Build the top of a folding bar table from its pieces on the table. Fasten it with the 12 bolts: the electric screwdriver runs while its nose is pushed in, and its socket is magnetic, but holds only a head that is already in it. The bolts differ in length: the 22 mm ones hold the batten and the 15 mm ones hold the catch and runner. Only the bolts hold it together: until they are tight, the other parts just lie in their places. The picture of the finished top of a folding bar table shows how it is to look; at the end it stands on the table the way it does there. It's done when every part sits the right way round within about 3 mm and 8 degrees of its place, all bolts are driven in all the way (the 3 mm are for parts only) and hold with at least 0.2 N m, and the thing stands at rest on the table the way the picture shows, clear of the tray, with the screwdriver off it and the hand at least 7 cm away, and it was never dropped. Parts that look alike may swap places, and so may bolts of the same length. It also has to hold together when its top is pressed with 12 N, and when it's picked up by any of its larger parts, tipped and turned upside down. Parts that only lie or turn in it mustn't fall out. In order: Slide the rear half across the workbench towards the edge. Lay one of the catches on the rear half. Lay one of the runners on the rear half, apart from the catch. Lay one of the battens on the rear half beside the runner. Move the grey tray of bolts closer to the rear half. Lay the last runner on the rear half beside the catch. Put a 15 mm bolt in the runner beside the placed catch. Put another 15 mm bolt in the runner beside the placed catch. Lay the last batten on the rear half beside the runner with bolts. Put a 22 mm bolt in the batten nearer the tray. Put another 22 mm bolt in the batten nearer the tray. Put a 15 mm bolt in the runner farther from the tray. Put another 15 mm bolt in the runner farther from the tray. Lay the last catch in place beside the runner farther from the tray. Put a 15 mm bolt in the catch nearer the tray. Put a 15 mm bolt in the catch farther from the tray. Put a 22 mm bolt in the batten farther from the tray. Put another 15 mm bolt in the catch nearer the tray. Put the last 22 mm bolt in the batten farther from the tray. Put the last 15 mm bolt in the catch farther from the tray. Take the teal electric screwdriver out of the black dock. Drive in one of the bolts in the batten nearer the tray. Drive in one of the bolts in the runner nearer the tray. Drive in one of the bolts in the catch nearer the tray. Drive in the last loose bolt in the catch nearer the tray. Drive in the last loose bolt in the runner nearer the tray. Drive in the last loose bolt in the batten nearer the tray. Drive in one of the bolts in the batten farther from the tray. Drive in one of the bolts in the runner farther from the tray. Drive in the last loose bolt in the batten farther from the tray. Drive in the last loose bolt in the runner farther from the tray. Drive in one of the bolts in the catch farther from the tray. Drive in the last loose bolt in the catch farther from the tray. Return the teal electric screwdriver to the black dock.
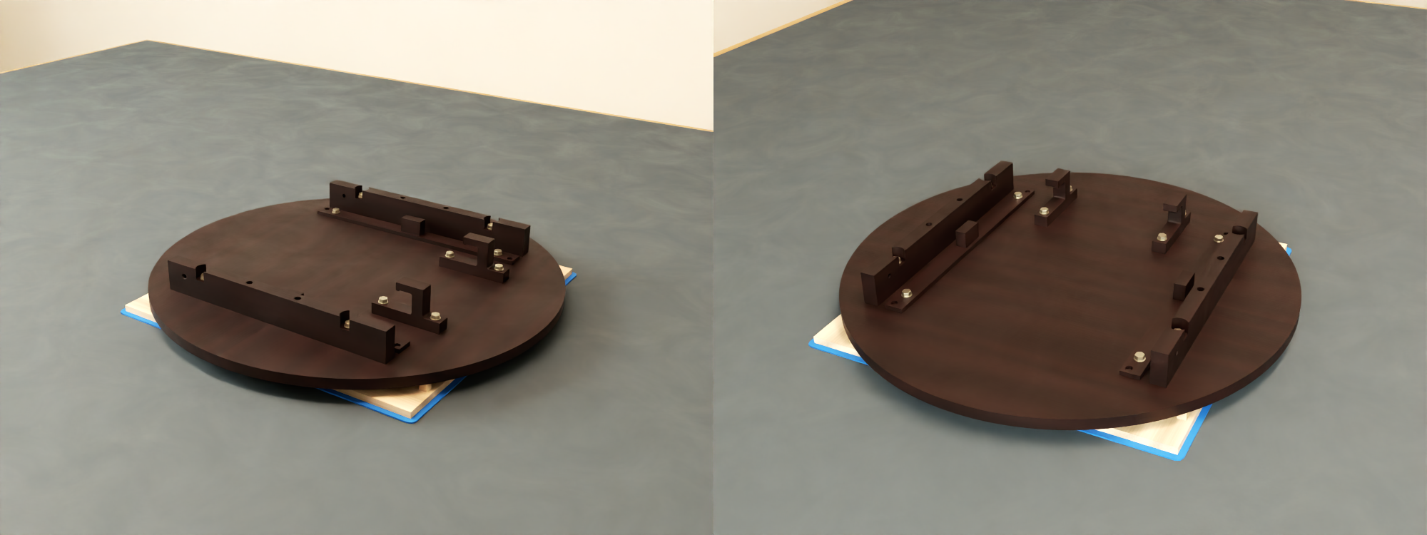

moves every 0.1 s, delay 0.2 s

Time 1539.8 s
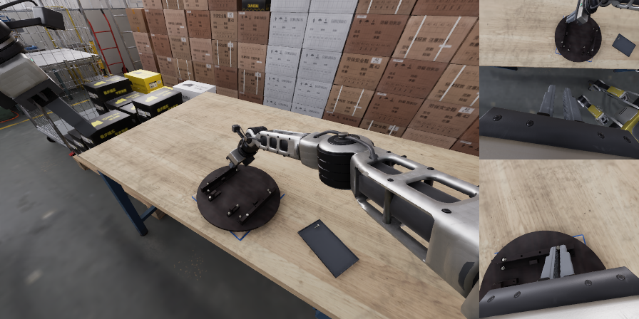C540 R494627394462585536569500573006e547555314 L432545326523594524573500431017e381514255 E487540

R500502500
R501503500
hold
hold
